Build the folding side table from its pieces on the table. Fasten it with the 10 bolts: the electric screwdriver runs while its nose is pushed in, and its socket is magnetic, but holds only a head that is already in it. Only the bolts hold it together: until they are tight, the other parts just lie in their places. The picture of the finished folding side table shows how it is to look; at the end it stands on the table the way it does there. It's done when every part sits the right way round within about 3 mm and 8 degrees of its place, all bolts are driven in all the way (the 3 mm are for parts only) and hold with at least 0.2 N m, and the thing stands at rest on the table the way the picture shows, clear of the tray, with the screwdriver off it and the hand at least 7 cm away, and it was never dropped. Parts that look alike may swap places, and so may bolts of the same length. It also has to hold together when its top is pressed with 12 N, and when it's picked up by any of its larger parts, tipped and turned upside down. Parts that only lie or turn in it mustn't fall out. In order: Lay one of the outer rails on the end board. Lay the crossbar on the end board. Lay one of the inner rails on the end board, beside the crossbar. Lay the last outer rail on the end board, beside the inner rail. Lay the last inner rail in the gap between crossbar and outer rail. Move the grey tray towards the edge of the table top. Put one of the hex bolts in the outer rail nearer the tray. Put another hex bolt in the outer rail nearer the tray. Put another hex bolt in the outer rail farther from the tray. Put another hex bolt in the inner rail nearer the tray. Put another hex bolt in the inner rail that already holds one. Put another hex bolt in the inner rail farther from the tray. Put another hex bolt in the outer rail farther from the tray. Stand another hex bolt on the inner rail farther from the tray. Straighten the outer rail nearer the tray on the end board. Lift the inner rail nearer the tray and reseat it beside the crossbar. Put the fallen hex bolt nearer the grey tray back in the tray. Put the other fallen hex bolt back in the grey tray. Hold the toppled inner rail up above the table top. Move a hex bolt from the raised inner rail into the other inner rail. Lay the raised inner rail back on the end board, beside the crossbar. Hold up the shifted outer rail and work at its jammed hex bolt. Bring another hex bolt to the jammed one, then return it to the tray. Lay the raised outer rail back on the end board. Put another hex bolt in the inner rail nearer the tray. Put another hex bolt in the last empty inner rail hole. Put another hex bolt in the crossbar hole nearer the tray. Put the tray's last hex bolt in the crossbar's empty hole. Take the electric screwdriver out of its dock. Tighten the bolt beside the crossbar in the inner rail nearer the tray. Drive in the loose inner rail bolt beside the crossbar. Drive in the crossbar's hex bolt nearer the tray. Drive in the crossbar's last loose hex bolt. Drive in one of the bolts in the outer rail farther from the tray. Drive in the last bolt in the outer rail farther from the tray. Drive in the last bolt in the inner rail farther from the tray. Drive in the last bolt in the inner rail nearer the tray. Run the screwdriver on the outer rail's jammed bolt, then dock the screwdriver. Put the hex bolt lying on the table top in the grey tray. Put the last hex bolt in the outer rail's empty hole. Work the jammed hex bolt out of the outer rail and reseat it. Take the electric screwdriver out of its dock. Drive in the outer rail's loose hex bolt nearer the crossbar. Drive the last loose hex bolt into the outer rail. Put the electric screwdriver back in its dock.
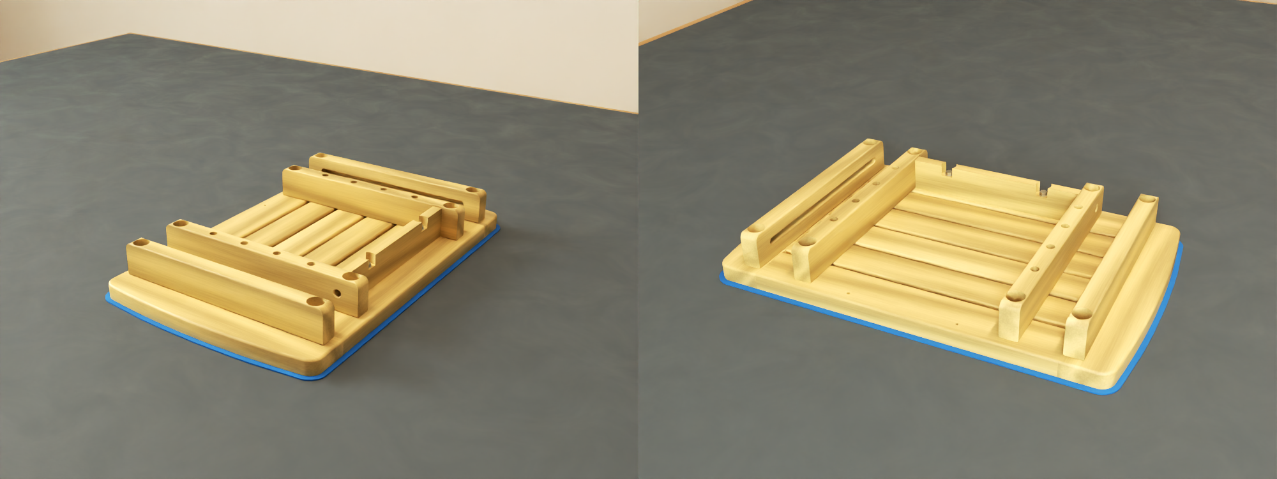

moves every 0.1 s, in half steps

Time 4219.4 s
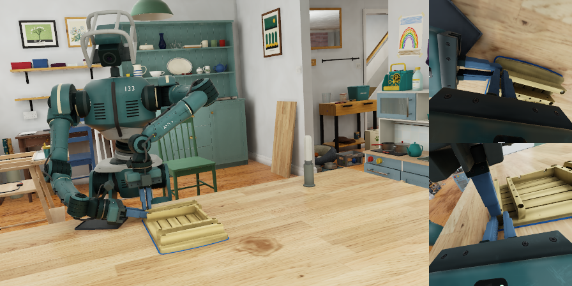C509 R437604555589532533534501406013e348572599 L437599556501600499591500542006e492509593

hold
hold
hold
hold
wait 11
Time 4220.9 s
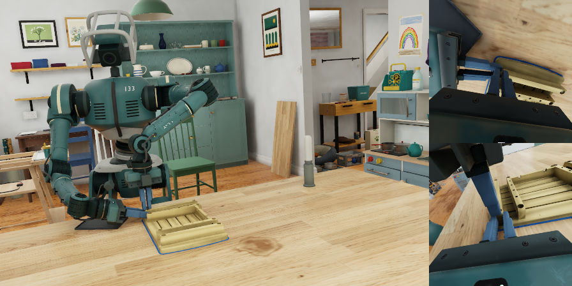C509 R437604555589532533534501406013e348572599 L437599556501600499591500542006e492509593

R498518503498500506500
hold
hold
hold
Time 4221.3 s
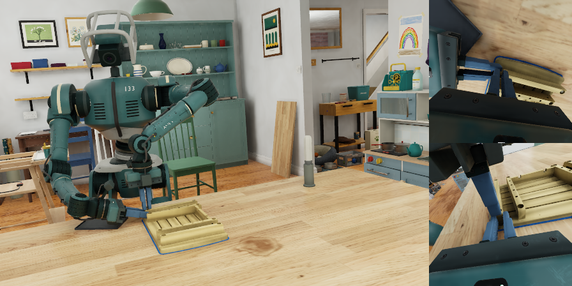C509 R437604555589532532534501406013e348572599 L437599556501600499591500542006e492509593

hold
R498518503498500506500
hold
hold
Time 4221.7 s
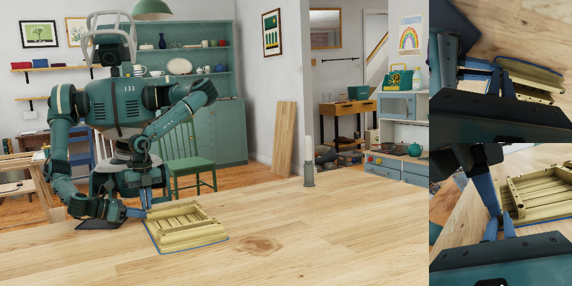C509 R437604555589532532534501406013e348572599 L437599556501600499591500542006e492509593

hold
hold
hold
hold
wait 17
